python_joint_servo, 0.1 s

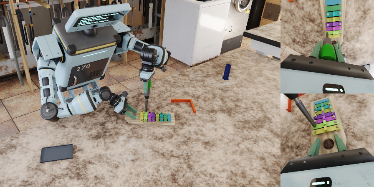R joints 74 22 -60 111 -149 62 22, 527 40 27, 51 58 -63, 76 -66 0, 48. L joints 112 23 -61 91 80 -115 94, 542 116 177, 0 0 -100, 51 -86 0, 38. Torso joints 330. Base. Camera 1486 -697 915, -66 54 -53, 62 79 3
right.servo_j([1.291, 0.381, -1.051, 1.939, -2.597, 1.075, 0.392])
right.gripper.move(0.048)
left.servo_j([1.959, 0.394, -1.068, 1.586, 1.401, -2.001, 1.647])
left.gripper.move(0.038)
torso.move(0.330)
base.move(0.000, 0.000, 0.000)

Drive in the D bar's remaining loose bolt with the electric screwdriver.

right.servo_j([1.291, 0.378, -1.055, 1.929, -2.597, 1.078, 0.391])
left.servo_j([1.949, 0.394, -1.074, 1.584, 1.394, -1.991, 1.641])
left.gripper.move(0.028)
